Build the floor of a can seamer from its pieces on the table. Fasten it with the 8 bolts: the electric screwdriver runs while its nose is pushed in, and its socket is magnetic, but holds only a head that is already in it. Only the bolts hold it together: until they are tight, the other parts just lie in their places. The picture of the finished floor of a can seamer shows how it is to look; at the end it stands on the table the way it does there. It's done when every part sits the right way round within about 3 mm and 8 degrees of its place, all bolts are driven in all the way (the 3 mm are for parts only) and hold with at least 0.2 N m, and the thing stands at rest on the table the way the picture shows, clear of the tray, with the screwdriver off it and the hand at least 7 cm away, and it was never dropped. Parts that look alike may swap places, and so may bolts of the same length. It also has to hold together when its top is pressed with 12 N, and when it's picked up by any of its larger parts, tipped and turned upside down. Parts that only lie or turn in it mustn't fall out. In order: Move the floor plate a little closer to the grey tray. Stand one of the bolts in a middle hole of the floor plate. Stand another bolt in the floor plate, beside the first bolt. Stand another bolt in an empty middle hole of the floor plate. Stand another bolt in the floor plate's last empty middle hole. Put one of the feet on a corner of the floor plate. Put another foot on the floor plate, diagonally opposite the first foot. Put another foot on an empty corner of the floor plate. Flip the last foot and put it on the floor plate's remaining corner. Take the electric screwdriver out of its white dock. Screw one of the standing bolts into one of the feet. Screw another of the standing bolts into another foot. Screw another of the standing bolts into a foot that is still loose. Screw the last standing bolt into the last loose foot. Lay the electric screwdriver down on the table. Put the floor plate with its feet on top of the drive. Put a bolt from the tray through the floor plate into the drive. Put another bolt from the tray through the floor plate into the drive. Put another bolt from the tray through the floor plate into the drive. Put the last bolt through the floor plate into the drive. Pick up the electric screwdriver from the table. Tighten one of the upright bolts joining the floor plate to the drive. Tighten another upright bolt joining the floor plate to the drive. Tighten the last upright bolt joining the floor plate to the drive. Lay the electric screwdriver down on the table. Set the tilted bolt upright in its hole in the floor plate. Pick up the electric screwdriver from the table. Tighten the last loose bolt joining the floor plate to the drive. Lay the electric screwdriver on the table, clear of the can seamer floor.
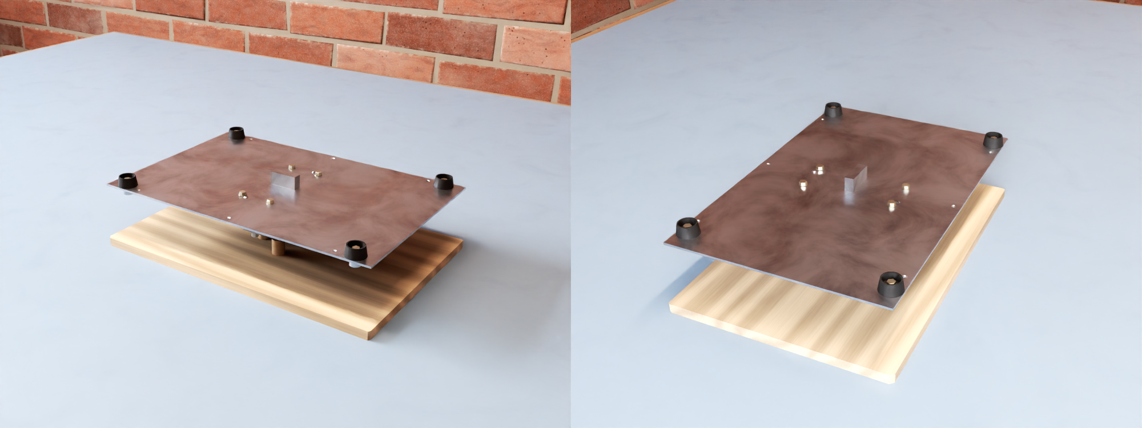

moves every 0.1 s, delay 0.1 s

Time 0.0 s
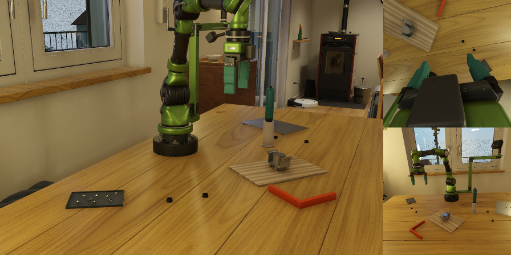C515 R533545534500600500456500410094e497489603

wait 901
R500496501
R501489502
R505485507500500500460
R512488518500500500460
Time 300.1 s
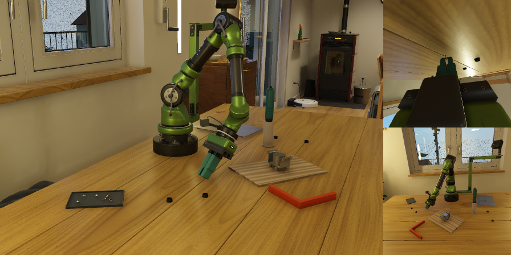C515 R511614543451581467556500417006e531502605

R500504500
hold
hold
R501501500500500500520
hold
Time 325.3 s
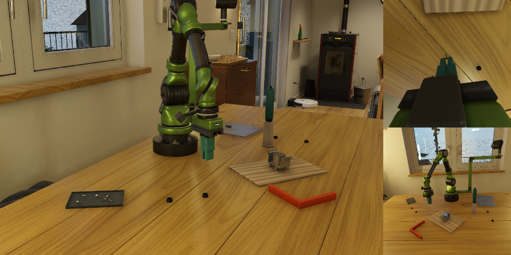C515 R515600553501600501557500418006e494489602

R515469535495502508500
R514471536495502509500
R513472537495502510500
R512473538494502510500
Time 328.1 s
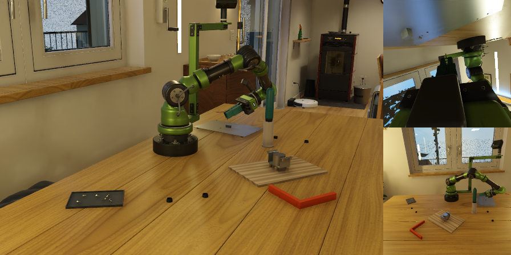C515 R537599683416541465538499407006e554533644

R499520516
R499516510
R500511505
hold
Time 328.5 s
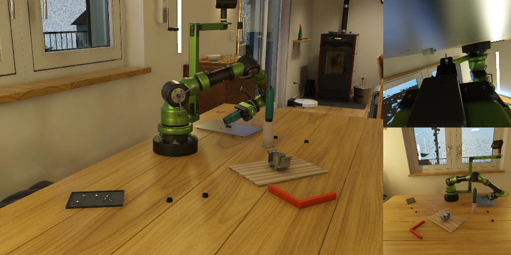C515 R537607689415540466537500407006e555542651

hold
R500500500
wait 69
R500500500500500501500
R500502499
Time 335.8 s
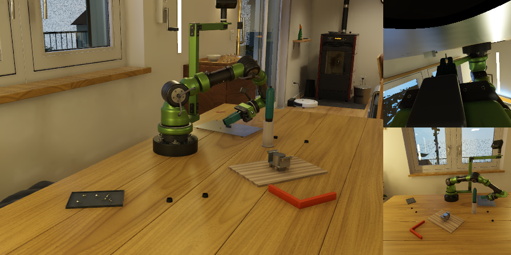C515 R537608690415540466537500407006e555543651

R500504499
R500504500
R500504500
R500504500
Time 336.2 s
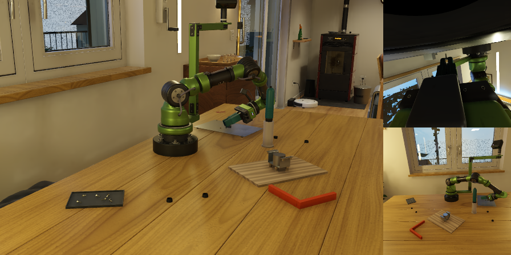C515 R537609689415540466537500407006e556544651

R500503500
R500502500
R500502500
R500502500
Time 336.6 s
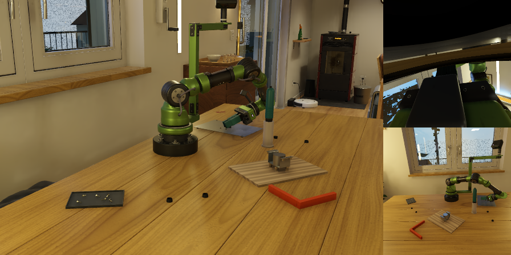C515 R537610689415540466537500407006e556545652

R500502500
R500503500
R500503500
R500502500
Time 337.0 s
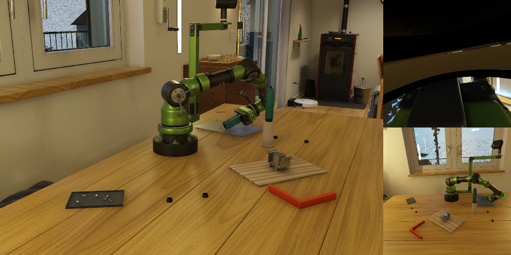C515 R537612689415540466537500407006e556545652

R500502500
hold
hold
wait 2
Re492491512
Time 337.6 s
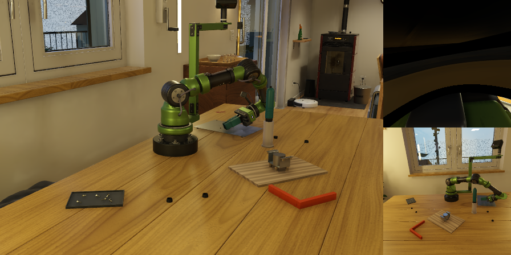C515 R537612689415540466537500407006e556546652

hold
hold
hold
hold
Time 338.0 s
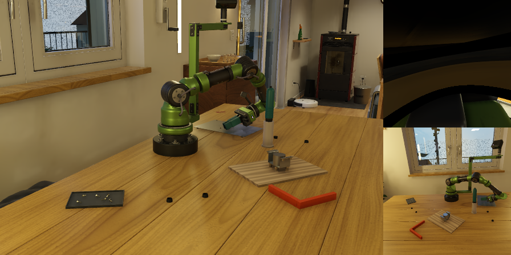C515 R537612689415540466537500407006e554544655

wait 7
R500500500500500500514
R500500500500500500511
hold
hold
hold
hold
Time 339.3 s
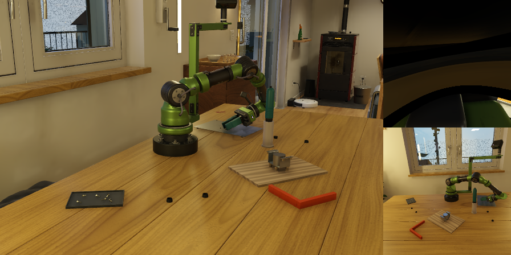C515 R537612689415540466537500407017e554544655

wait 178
R500496499500500500511
R501488498
R503479494
R505473488500500499500
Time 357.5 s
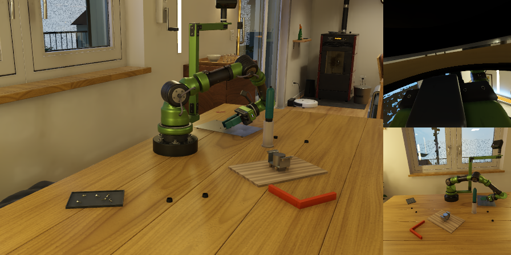C515 R537610689415540466537500407017e554542654

R507470480501500497500
R509467473502501496500
R509467468503502493500
R509469466504502491500
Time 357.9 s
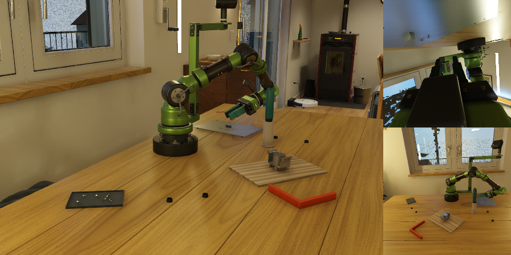C515 R540597680416544467536500407028e552529646

R508471464504502488500
R506472463504502486500
R505473464505502485500
R504475464506502484500
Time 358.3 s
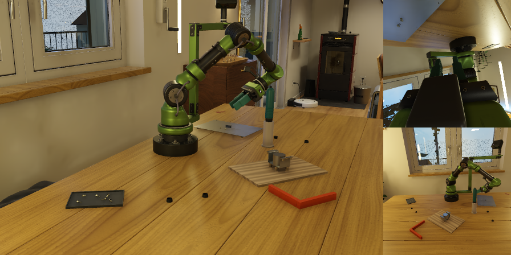C515 R544584665425560474533500406028e541509632

R503476463505502483500
R503477462505502482500
R501477460505503483500
R498477458504503483500
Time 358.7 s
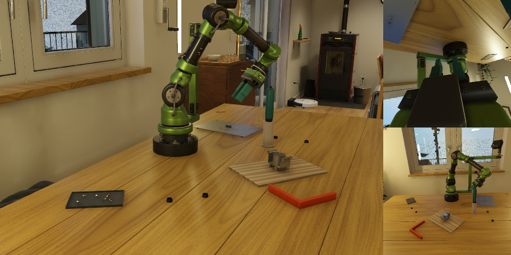C515 R545573648442580483530501404028e518493622

R497479457504502484500
R497482456504502484500
R495484455504503485500
R493486454503503486500
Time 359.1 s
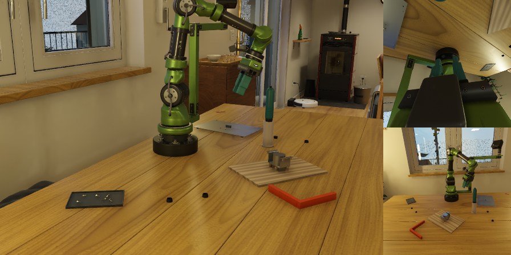C515 R544564629464593491525501403028e492486624

R492487454503502486500
R490488455502502487500
R488490456502503488500
R486491456502503489500
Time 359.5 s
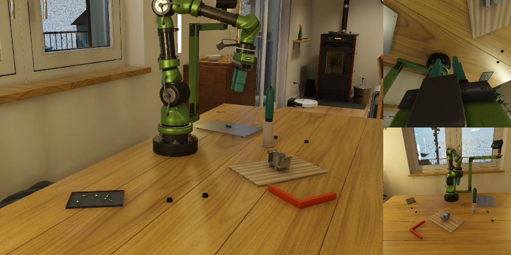C515 R541558609485599497521501402028e475487630

R483493455501503491500
R481494455501503492500
R480496455501503493500
R480498455500503493500
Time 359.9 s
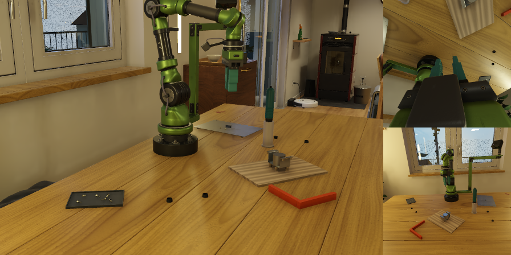C515 R533555589500600501517501401028e470488633

R478500456500503495500
R476501457500503497500
R474503458500503498500
R472505459499503498500
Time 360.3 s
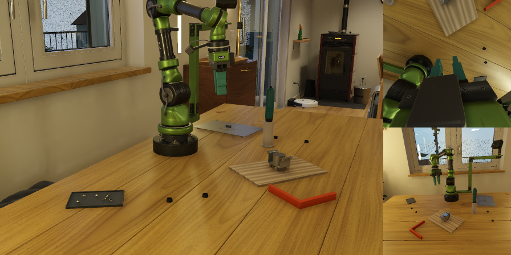C515 R524554570509600502512501401028e473487631

R471507460499503500500
R469509461499503501500
R467511462500503502500
R466512463500503504500
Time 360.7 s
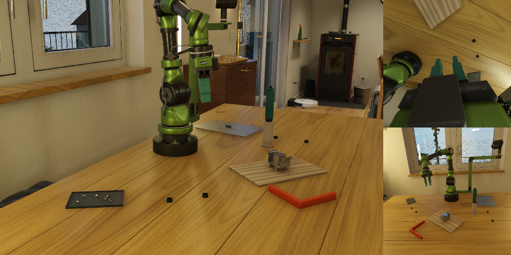C515 R511557552510599501508500400028e480486624

R465513465499503505500
R464514466499503506500
R464515467499503508500
R464517469499503508500
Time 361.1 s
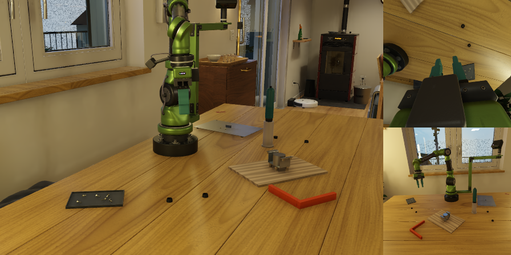C515 R495563536504600501504501400028e490487611

R462518471499503509500
R461519472500503510500
R460521474500503511500
R460522477500503512500
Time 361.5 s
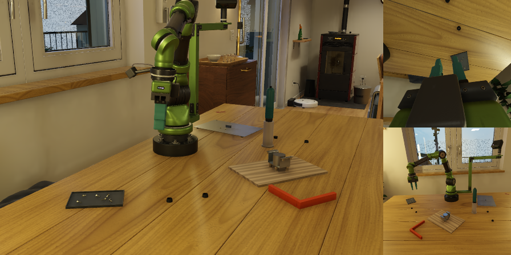C515 R478571523490600501499501400028e497491596

R459523479500503513500
R458524480500503513500
R458525482500503513500
R458525484500503512500
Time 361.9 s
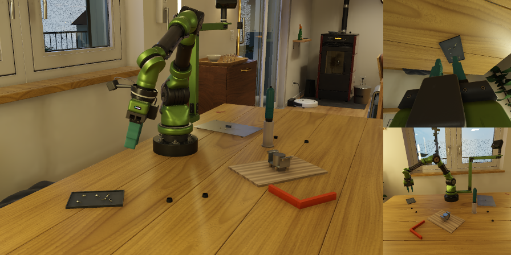C515 R459581513472596502494501400028e500500581

R458526486500503510500
R459527488500503508500
R463527490500502507500
R467525493500501505500
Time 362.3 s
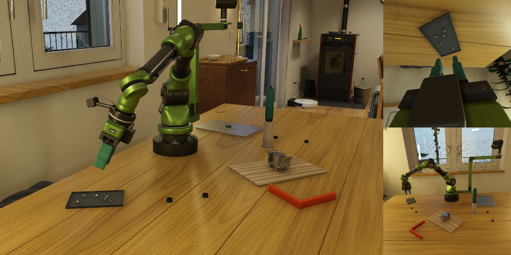C515 R440592507458590505490501401028e499510567

R472523496499501503500
R478520496
R486517497
R492514498
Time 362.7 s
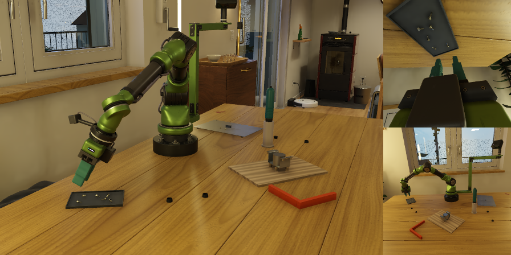C515 R427603504453588506488500401028e493518559

R496510499
R499504500
hold
hold
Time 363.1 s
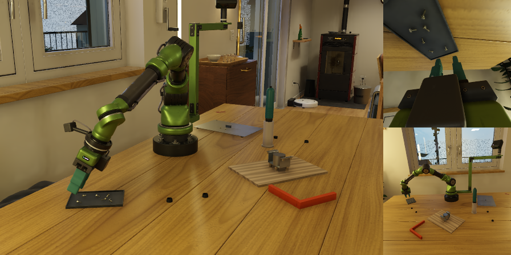C515 R425607504453588505488500401028e492521558

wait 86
R500500500500500500482
R499503500
R498508500
R498511499
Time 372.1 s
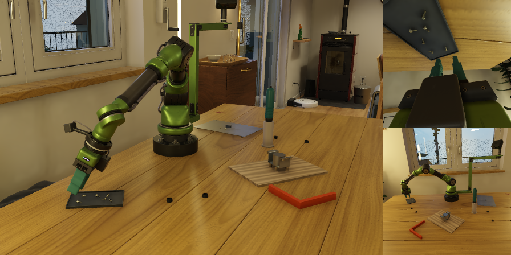C515 R425608504453588505488500401024e492521558

R498511499
R498509499
R498508500
R499507500
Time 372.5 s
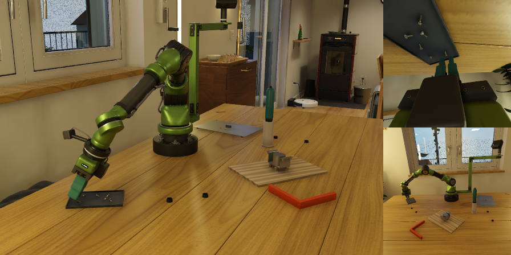C515 R424612504453588505488500401010e491523556

R500505500
R500504500
R500503500
hold
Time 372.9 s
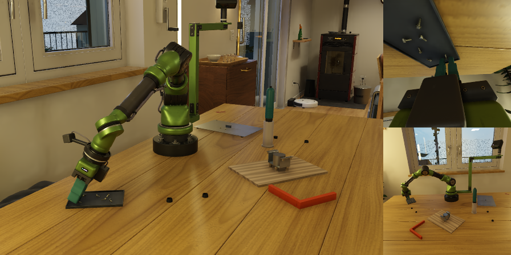C515 R424615504453588505488500401010e491525555

R500501500501499500490
hold
R500500500500500500500
hold
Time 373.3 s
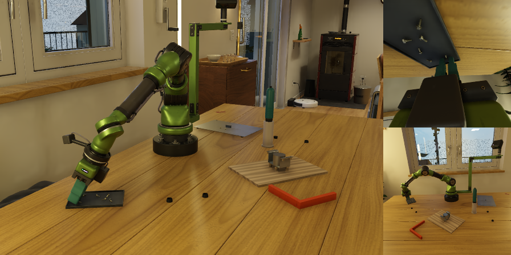C515 R424615504453588506489501401010e490525555

hold
hold
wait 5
Re483491505
hold
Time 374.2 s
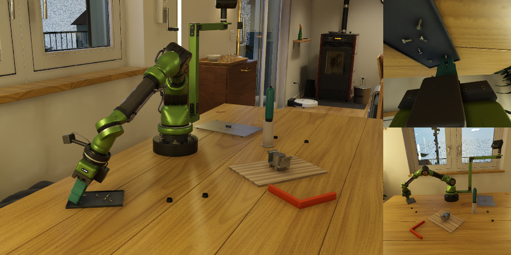C515 R424615504453588506489501401006e490525555

hold
hold
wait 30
R502494502
R504487504500501500500e510494504
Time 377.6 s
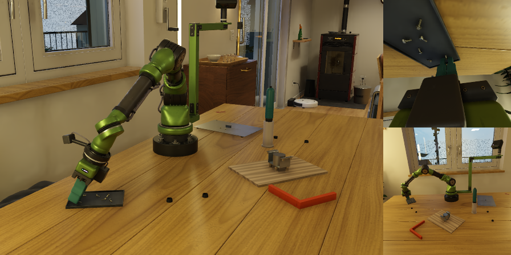C515 R424615504453588506489500401006e486523556

R510483508500505500500e519493505
R517482514500509500500
R525481522500513500500
R530481528501516500500
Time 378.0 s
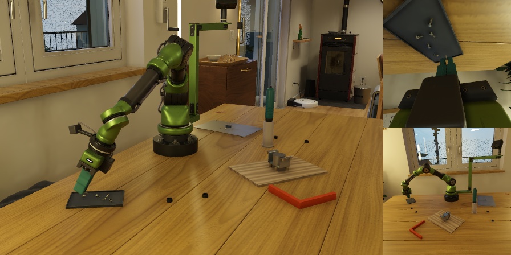C515 R428608507454588508482500402006e493519559

R533490530501517500500
R535502531501517500500
R532510529501516500500
R526513526501515500500
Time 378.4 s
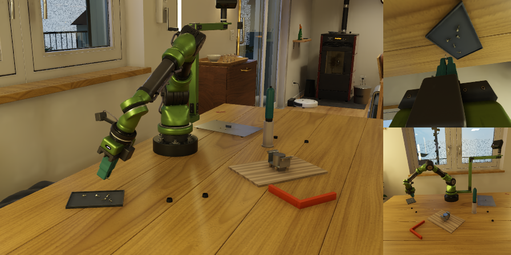C515 R443604520457588520458500409006e502513566

R521515521500512500500e514504502
R516516516500509500500
R511514511500506500500
R508511507
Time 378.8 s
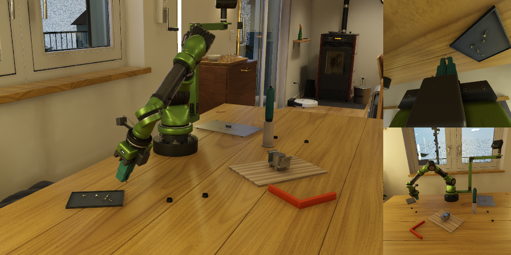C515 R452610530461588528442500418006e508513567

R504506504
hold
hold
hold
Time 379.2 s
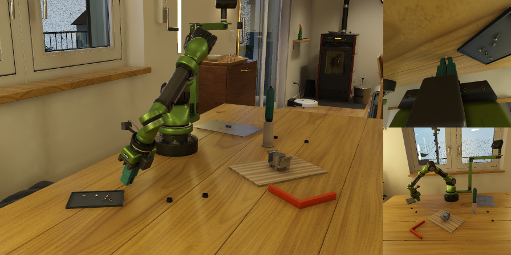C515 R454613532462588528441500420006e509514567

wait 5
R500501500
R500502500500500499500
R500504500
R500504500
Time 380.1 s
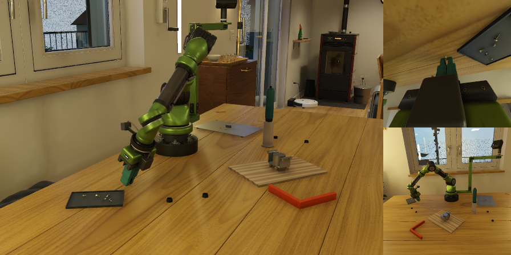C515 R454614532463588528441501420006e509514567

R501504500
R500503500
R500502500
hold
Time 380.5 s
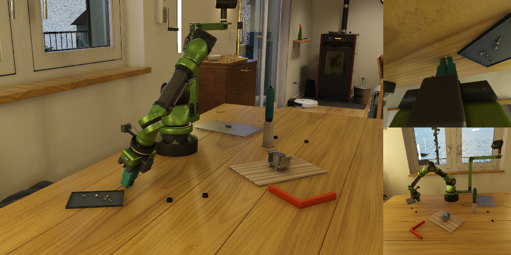C515 R454615532463588528441501420006e509515566

R500501500500500500520
hold
hold
hold
hold
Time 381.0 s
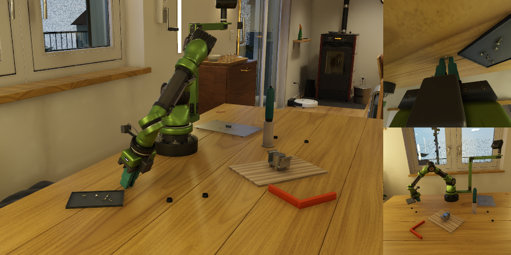C515 R454616532463588528441501420017e509515566

hold
hold
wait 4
Re483492501
hold
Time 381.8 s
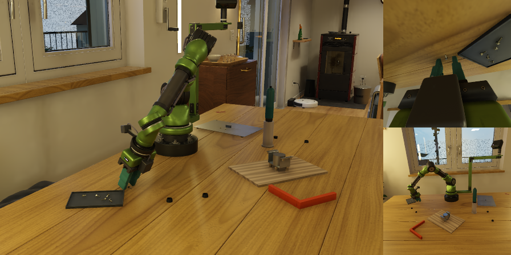C515 R454616532463588529441501420026e509515566

hold
hold
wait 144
R500499500500500500505
R500494500500500499500
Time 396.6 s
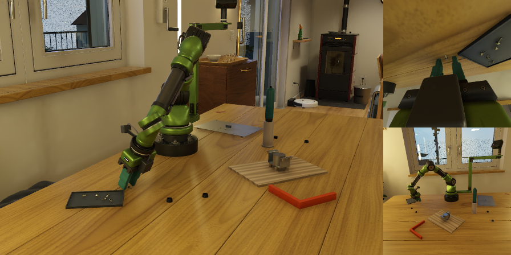C515 R454616532463588528441501420026e505513566

R500489500499500498500
R500489500496500495500
R501492500494500492497
R501494500492500489500
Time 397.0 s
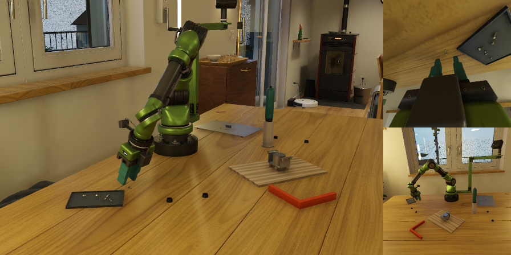C515 R455612532468591525441501419031e503509569

R501493500490500487500
R502492500489500486507
R502493499490500486500e480486516
R501494499491500488500e487491512
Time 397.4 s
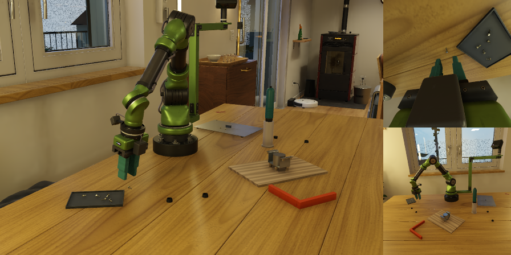C515 R455608532487599510441500419028e493501576

R501496500492500489500
R501498500493500491500e491495506
R501500500494500492500
R501504500496500495500e497500499
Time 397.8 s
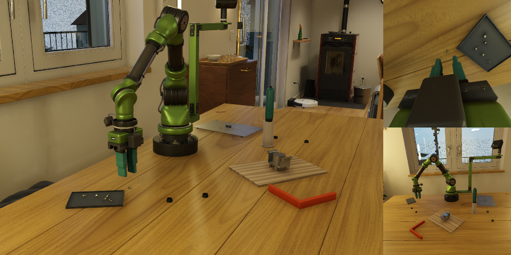C515 R456607532502600499441500419028e488498580

R501507500
R501505500500500499500
hold
hold
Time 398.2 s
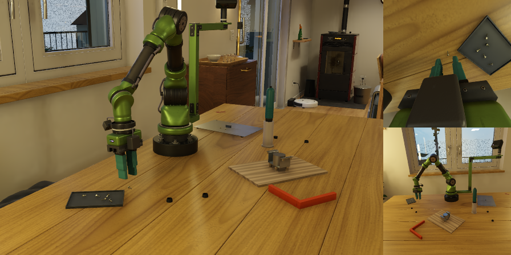C515 R456609532506600496441501419028e487499580

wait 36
R500501500500500500482
R499505500
R498510500
R497512501
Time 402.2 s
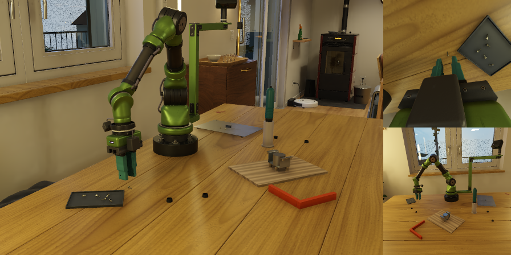C515 R456610532506600496441501419017e486499579

R497511501499500501500
R497509500
R497507500
R498506500
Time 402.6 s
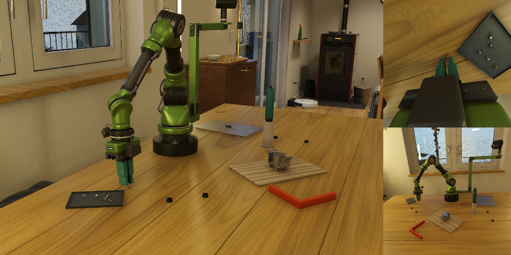C515 R454615532505600496441500419010e485501576

R500505500
R500503500
R500502501
R500502500
